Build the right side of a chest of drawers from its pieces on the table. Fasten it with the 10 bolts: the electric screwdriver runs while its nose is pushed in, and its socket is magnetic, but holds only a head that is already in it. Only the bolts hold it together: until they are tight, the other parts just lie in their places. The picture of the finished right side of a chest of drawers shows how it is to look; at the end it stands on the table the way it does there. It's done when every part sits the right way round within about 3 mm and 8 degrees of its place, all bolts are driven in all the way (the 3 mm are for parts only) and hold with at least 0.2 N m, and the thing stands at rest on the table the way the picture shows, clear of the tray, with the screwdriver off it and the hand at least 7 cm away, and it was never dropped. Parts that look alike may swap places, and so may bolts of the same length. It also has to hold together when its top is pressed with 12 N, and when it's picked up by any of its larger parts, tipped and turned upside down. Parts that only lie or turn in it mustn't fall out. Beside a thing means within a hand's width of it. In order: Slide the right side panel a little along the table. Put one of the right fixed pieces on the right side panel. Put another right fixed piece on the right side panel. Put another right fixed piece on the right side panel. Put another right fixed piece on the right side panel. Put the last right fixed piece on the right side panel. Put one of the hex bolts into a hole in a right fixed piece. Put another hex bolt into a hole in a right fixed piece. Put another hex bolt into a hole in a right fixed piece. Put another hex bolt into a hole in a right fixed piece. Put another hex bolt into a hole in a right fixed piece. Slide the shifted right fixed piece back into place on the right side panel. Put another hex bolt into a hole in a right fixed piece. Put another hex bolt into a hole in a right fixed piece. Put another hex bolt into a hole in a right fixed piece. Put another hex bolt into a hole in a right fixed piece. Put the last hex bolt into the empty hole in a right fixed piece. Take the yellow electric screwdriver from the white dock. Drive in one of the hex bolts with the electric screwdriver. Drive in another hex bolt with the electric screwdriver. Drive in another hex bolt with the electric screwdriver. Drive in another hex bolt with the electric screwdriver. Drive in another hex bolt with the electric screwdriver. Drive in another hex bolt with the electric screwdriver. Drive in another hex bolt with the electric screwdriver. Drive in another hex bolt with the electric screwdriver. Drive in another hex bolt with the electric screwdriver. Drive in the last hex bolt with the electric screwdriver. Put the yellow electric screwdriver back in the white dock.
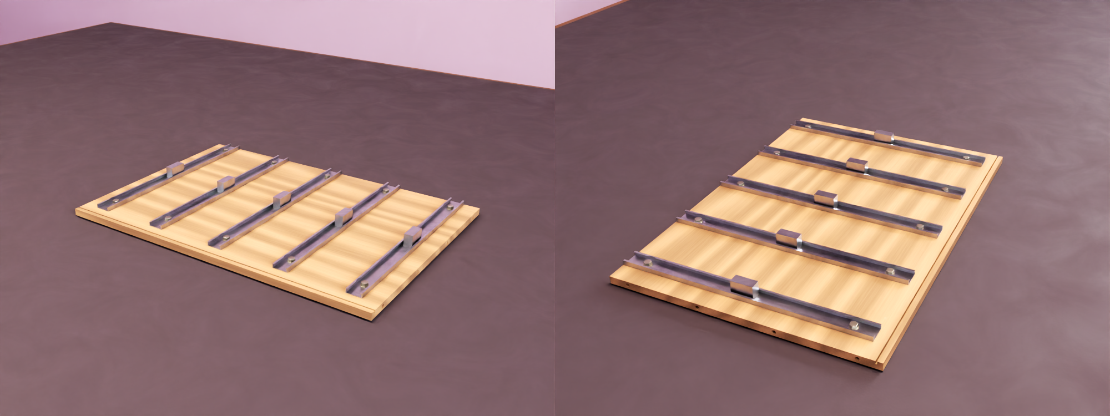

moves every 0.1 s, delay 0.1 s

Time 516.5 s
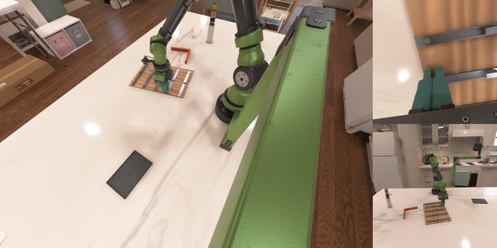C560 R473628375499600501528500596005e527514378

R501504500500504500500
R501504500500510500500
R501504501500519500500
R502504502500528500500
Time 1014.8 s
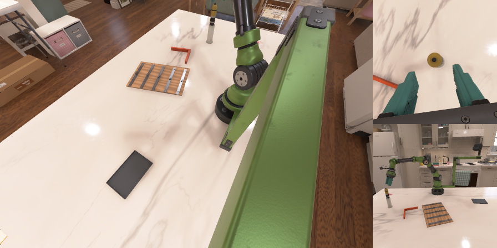C560 R544571488487592538595501531056e534519391

hold
R500500500
hold
hold
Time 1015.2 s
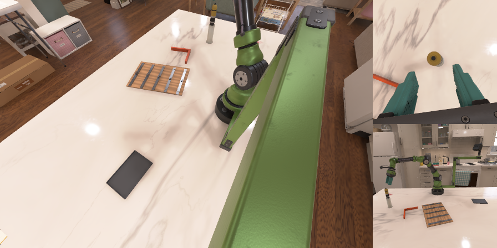C560 R544570488487592538595501531056e535519390

hold
hold
hold
hold
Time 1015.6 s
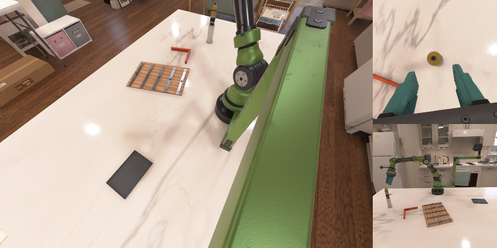C560 R544570488487592538595501531056e535519390

hold
hold
hold
hold
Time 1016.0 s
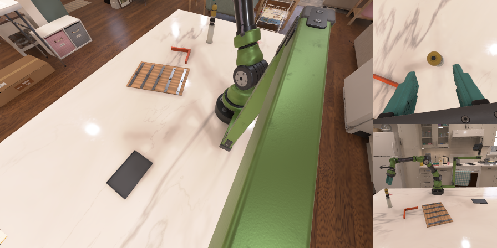C560 R544570488487592538595501531056e535519390

done
